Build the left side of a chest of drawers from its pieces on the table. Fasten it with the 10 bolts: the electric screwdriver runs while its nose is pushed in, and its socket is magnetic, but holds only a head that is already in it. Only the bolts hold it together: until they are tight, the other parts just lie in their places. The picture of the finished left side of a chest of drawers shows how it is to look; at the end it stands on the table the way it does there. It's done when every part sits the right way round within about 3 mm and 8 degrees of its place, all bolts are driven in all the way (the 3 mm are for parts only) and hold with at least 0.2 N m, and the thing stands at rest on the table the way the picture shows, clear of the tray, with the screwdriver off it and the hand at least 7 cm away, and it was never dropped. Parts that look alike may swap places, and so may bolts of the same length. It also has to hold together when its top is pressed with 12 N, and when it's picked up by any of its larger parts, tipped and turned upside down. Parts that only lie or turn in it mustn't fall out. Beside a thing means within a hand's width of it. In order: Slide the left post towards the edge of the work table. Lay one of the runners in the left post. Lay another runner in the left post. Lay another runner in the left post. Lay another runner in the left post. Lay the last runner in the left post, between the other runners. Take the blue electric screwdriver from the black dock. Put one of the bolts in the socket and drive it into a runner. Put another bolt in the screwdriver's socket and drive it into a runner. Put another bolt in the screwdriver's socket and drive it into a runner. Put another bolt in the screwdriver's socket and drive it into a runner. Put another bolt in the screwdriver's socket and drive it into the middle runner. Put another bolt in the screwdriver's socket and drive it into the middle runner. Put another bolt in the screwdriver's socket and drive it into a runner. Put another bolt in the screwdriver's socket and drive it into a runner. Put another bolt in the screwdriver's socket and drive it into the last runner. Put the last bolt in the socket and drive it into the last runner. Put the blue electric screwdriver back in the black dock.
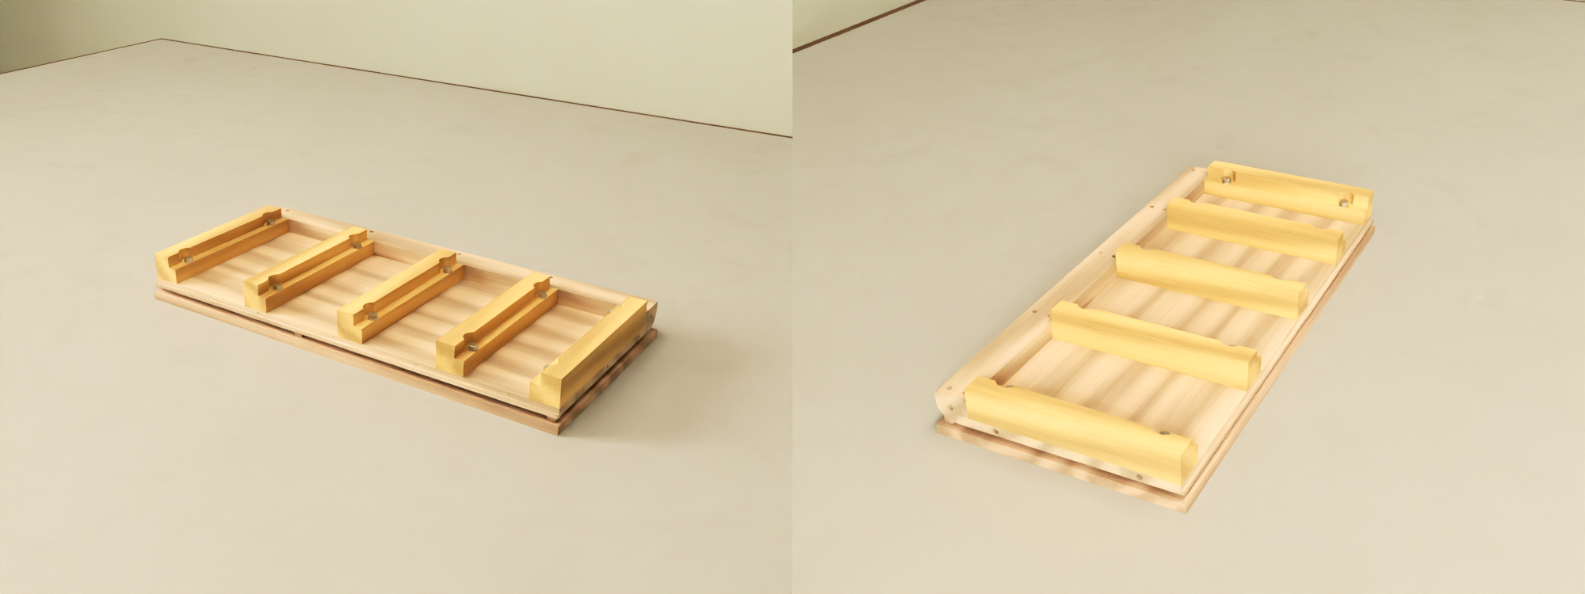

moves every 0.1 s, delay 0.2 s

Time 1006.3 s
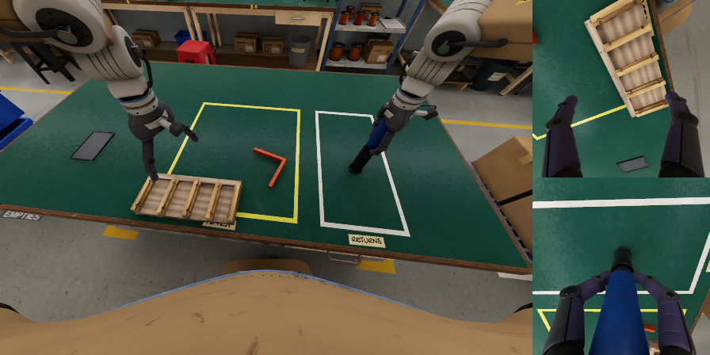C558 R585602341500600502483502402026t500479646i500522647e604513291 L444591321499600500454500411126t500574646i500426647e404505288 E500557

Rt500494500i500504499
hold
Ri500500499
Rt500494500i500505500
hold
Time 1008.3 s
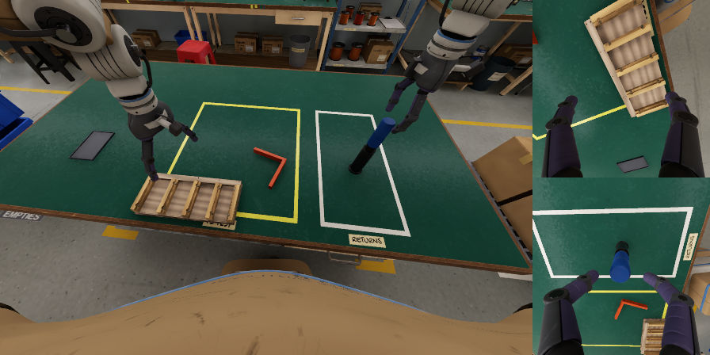C558 R585572340500600502482502402066t500458646i500541646e599497285 L444591321499600500454500411126t500574646i500426647e404505288 E500557

R500496498
hold
R500499498
hold
hold
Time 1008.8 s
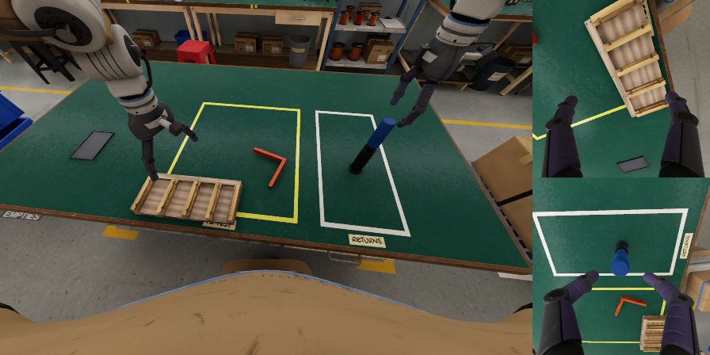C558 R585570340500600502482502402066t500458646i500541646e598496285 L444591321499600500454500411126t500574646i500426647e404505288 E500557

hold
hold
hold
hold
hold
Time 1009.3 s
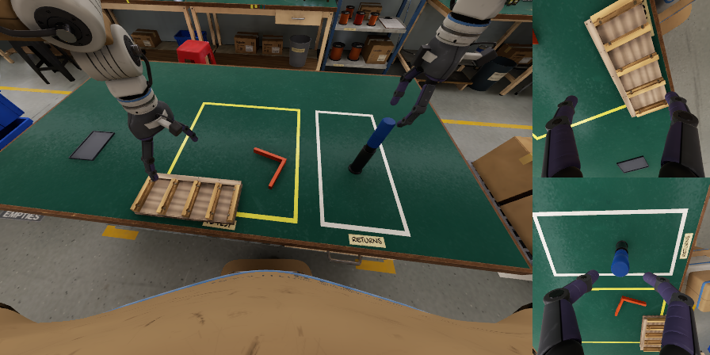C558 R585570340500600502482502402066t500458646i500541646e598496285 L444591321499600500454500411126t500574646i500426647e404505288 E500557

done
